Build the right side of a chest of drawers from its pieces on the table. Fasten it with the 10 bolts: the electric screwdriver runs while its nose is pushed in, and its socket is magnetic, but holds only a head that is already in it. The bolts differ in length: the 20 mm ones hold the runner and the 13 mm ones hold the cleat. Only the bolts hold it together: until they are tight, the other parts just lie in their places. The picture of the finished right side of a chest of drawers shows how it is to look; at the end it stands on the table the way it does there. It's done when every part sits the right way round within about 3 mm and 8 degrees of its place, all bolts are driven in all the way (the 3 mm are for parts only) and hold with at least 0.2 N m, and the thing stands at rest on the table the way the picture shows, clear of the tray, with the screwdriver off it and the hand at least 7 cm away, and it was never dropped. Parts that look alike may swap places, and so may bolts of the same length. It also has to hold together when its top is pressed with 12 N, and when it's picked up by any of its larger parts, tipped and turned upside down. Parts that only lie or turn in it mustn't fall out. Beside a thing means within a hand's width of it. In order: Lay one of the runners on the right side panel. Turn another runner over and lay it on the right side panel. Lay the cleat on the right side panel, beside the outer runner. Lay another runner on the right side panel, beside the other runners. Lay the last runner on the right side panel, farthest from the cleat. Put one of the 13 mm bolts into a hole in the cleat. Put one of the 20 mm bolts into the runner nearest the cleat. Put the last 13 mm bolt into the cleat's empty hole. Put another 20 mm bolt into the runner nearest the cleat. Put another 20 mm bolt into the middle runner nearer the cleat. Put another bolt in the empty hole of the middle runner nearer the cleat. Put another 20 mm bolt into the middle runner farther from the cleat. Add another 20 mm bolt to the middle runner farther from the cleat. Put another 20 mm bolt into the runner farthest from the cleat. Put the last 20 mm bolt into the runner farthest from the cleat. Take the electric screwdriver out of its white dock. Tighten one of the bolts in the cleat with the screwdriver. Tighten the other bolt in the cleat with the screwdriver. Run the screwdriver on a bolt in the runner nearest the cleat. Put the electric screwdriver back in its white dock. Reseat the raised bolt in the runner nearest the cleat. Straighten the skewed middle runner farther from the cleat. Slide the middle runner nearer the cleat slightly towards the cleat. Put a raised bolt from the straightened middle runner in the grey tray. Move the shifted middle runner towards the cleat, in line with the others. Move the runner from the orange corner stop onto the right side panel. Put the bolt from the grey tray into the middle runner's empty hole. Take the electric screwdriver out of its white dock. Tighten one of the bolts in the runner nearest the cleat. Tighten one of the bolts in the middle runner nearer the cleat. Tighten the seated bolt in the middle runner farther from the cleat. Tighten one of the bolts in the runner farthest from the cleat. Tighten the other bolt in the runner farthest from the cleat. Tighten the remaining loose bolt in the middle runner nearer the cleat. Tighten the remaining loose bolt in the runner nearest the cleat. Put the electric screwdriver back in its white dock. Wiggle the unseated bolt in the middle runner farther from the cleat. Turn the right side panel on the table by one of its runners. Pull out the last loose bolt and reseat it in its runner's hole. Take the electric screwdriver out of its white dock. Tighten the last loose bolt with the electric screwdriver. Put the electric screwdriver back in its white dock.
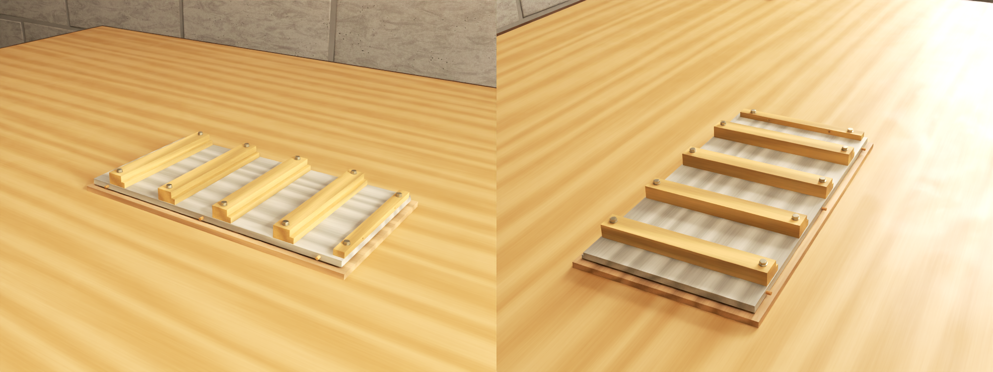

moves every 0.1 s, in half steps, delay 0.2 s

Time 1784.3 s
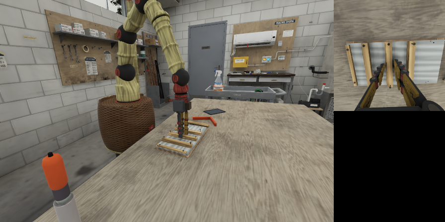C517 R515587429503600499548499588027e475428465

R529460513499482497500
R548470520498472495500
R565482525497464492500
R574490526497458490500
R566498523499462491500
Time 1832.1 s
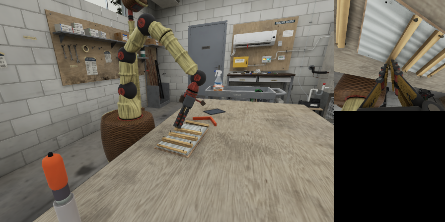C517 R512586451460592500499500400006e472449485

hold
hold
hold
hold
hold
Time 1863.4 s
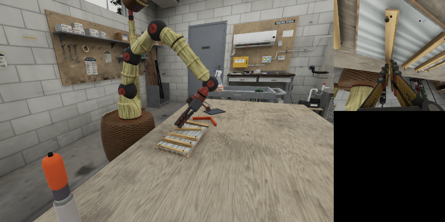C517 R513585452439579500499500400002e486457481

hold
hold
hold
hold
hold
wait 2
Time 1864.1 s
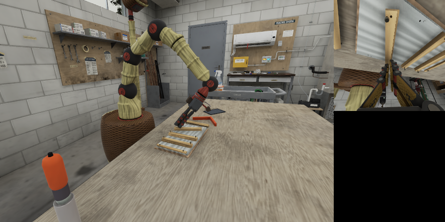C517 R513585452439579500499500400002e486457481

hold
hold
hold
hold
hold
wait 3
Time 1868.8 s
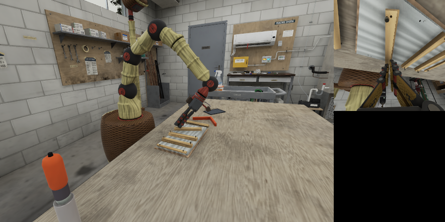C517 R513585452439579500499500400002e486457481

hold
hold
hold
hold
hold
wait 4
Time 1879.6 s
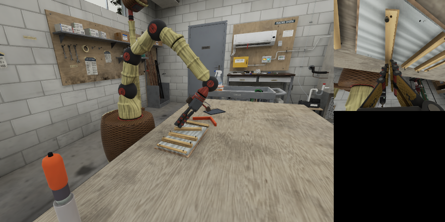C517 R513585452439579500499500400002e486457481

hold
hold
hold
hold
hold
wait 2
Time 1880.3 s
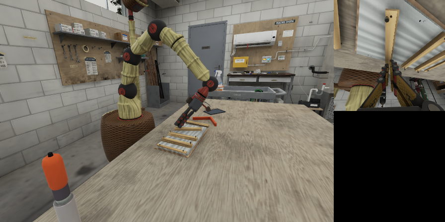C517 R513585452439579500499500400002e486457481

hold
hold
hold
hold
hold
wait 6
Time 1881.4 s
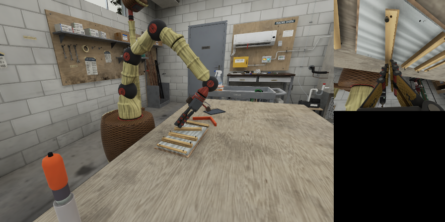C517 R513585452439579500499500400002e486457481

hold
hold
hold
hold
hold
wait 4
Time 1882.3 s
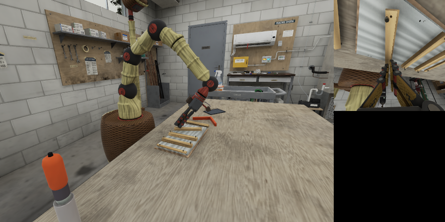C517 R513585452439579500499500400002e486457481

hold
hold
hold
hold
hold
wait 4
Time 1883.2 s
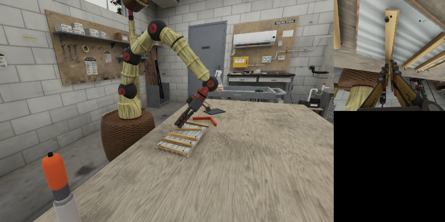C517 R513585452439579500499500400002e486457481

hold
hold
hold
hold
hold
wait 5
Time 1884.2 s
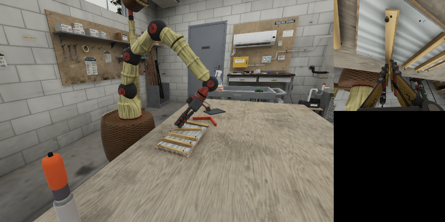C517 R513585452439579500499500400002e486457481

hold
hold
hold
hold
hold
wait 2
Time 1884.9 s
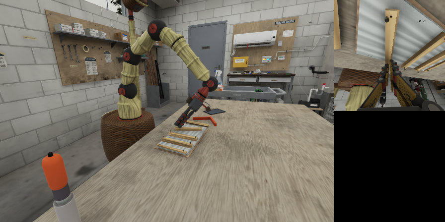C517 R513585452439579500499500400002e486457481

hold
hold
hold
hold
hold
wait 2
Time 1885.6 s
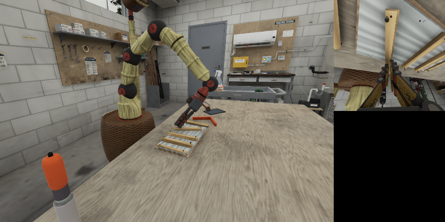C517 R513585452439579500499500400002e486457481

hold
hold
hold
hold
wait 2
R498494499
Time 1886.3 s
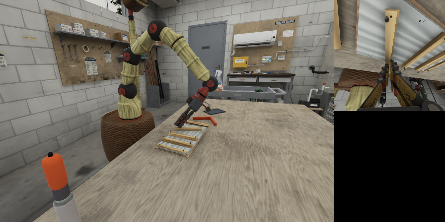C517 R513585452439579500499500400002e486457481

R498490499
R498484499499498497500
R497476501500496494500
R497466501501492485500
R495460502502486479500
R493454502503476471500
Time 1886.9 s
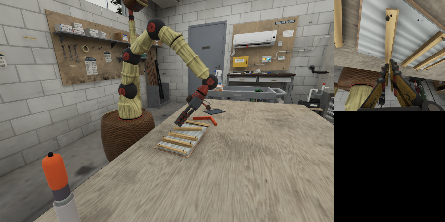C517 R513583452440580499501500400002e483455483

R488450504505468465500
R481450506508458462500
R477452510511452461500
R474458512514452464500
R474464512513456471500
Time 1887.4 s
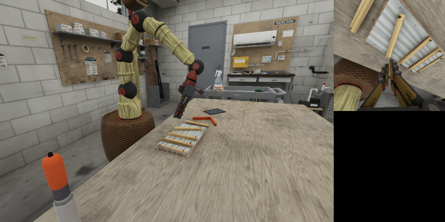C517 R511571453466593491526500403002e459442493

R479474509512466481500
R486482508509478488500
R492492503505490493500
hold
hold
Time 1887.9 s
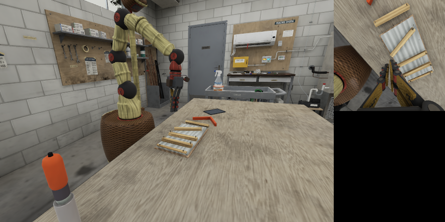C517 R505563456492599494557499418002e436436503

hold
R498496499
hold
hold
hold
hold
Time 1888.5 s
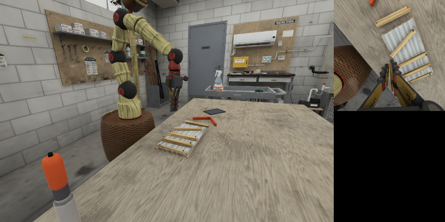C517 R505563456493600494558499419002e434436504

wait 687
R498498499500500500514
R494498493
R490496488501502498527
R483494476503506499500
R475494465503508497540
R469494452501508496500
R465492446501510496538
R464492443501510496500
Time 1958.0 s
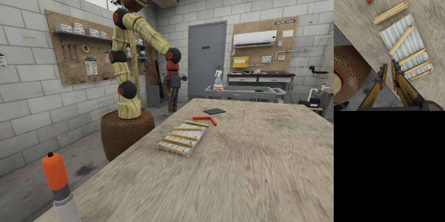C517 R502563451494600496555500417017e434436503

R466494444501510496531
R465494446501512496500
R462494447501512496523
R452496447499512497500
R443496448499512497516
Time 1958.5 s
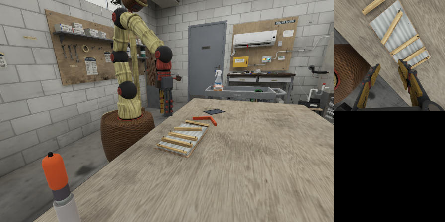C517 R493562436498600499547500412062e434436501

R436496450498514499500
R429498450499516502516
R423496449499516502500
R419494448499516502515
R419494448497516501500
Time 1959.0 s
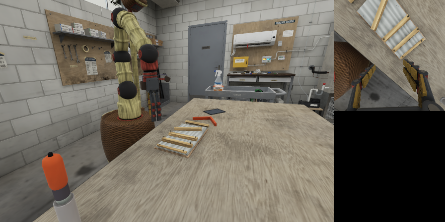C517 R476561421501600500534500406097e433436498

R421498449497516503515
R420500450499516504500
R422498451499516504509
R422498451499516502500
R419498454499516502503
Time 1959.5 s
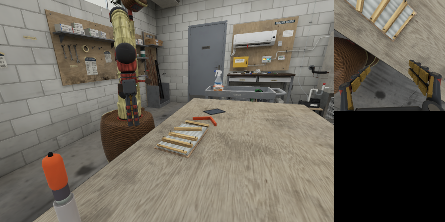C517 R457561408501600500521500402118e433437493

R416502462499516504500
R415502470497518503500
R413504482497518501503
R408506488499520502505
R407506490499520504500
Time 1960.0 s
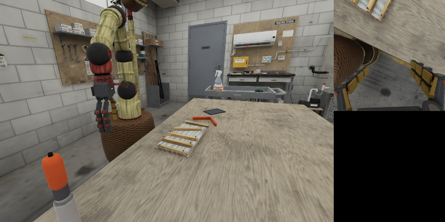C517 R436562396501600500506500400124e430438485

R407506490499520504500
R407506490499518502503
R409506491499518502500
R418506490499518504500
R427506494500516504500
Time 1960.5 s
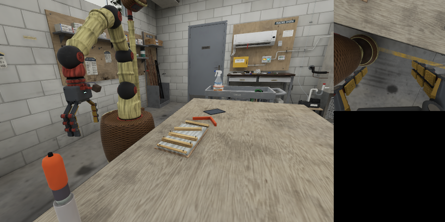C517 R411564393501600499488500401132e424439480

R448504497501510503500
R467500498499506502500
R485498501499504502500
R495498502
hold
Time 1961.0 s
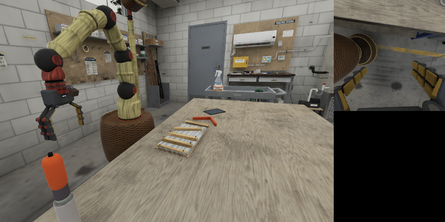C517 R395566391500600500476500403132e419441476

hold
hold
hold
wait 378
R499502502
R499516502e499520497
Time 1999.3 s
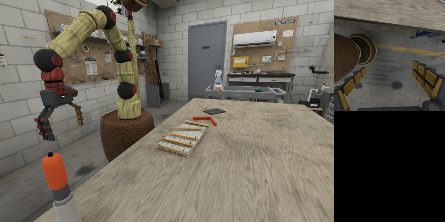C517 R394566391499600500475500403132e419441475

R499534502e500538500
R499542504e500548500
R499536502e500542500
R499526502
Re501514498
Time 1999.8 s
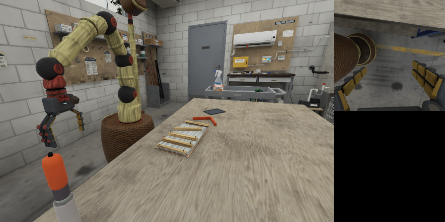C517 R394574391499600500475500403132e419448475

hold
hold
hold
hold
hold
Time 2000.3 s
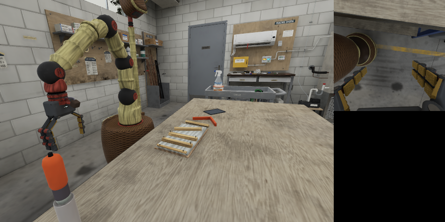C517 R394577391499600500475499403132e419451475

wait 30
R499498504500500500487
R495500507500496500500
R494504510500490500475
R488512519498480499500
R484518526498472499462
R478524530500466500500
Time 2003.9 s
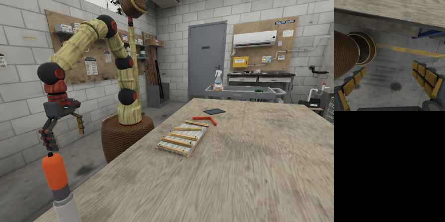C517 R393578392499600500480499402132e419451475

R473526532500462500460
R472528534500460500500
R473528537499460502467
R473530537499458502500
R473532537500458500476
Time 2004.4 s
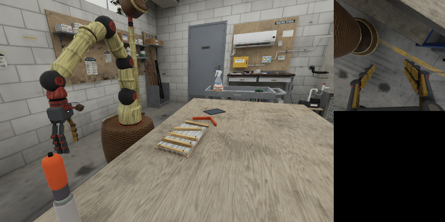C517 R387585400500600499514499401088e417452477

R475530533500458500500
R476532534499458502492
R480540531499456502500
R479552526499452502500
R481570521500446500497
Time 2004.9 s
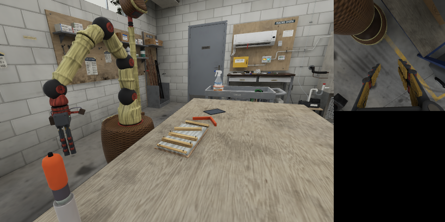C517 R380595409500600498551498414057e414453477

R485582516500440500495
R486590514499438502500
R486592514499438502497
R486594514499436502500
R486594514499436502500
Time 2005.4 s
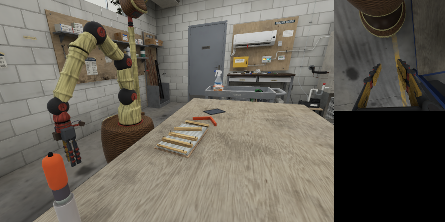C517 R375616413501600499587498452050e406461468

R485596516499436502500
R486596514497436501495
R488596515497436501500
R486596514497436501500
R484596513499436502500
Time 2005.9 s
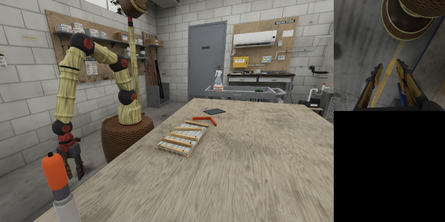C517 R371643417502600499600499509044e395476453

R484596513499436502496
R487594512499438502500
R488594508497444501500
R491594507497454501500
R494596504499466502500
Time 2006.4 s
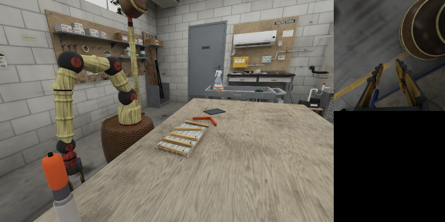C517 R367669420502600501578498562040e383496442

R497596501499480502500
R500598500497490501500
R498598499
R498598499
R499598497e494602489
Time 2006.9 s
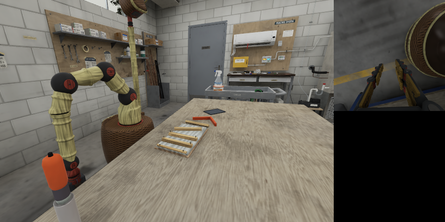C517 R366696421501600501562499579040e375521433

R499598497
R500594500
R500590500
R503596503e503600503
R502596501
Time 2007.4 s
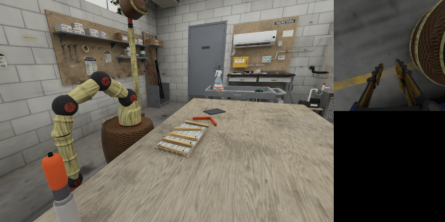C517 R365723421501600500562499579040e372547429

R502590501
R502582501e510588512
R500572500
R499562497
R501556498
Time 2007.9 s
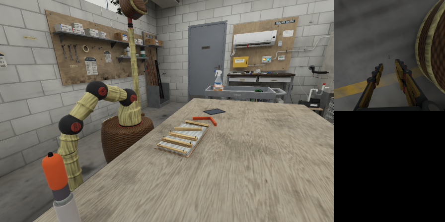C517 R366748421501600501562499578040e373573430

R500550500
R501542503
R500536500
R500526500
R501514498
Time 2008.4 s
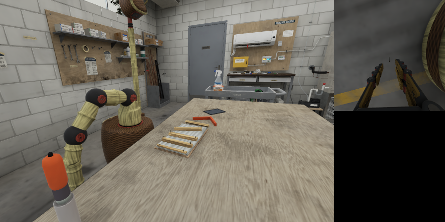C517 R366762421501600500562499578040e375589432

R500504500
R500500500500500500500
hold
hold
hold
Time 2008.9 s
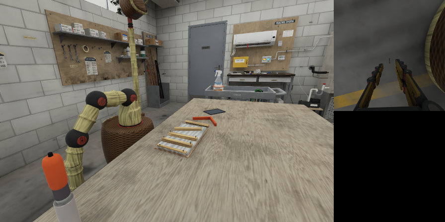C517 R366766421501600500562499578040e375593433

hold
hold
hold
hold
R500500500
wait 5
